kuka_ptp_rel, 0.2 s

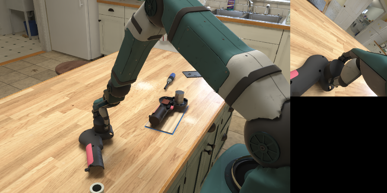R joints 26 57 92 -6 0, 637 -263 81, 0 0 -100, 90 -44 0, 52, tips 15 13 125, 24 80 125, 6 80 125. Torso joints 698. Base. Camera 104 389 653, 41 -78 -47, -87 -49 4

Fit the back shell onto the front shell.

PTP_REL {A1 0.19, A2 -0.46, A3 0.27, A4 0.18, A5 -0.15}
GRIP(37.0)
